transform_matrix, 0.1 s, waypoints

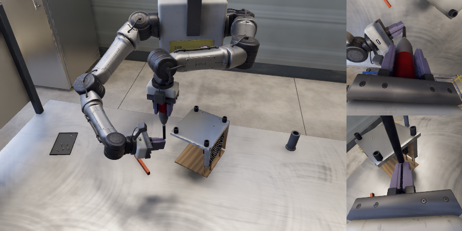R 555 -162 220, -25 94 -25, 97 26 0, 2. L 550 -148 380, 1 -1 -100, 31 95 0, 34. Base. Camera 1281 -154 960, -77 4 -64, 6 100 -1
right matrix: -0.064 0.966 -0.252 0.555 0.241 0.260 0.935 -0.162 0.968 -0.001 -0.249 0.220; gripper: 0.002
left matrix: -0.950 0.311 0.008 0.550 0.311 0.951 -0.007 -0.148 -0.010 -0.004 -1.000 0.380; gripper: 0.034
base: 0.000 0.000 0.000

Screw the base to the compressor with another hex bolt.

right matrix: -0.058 0.966 -0.253 0.553 0.231 0.259 0.938 -0.163 0.971 -0.004 -0.238 0.221; gripper: 0.000
left matrix: -0.950 0.312 0.006 0.549 0.312 0.950 -0.003 -0.148 -0.006 -0.001 -1.000 0.379; gripper: 0.000
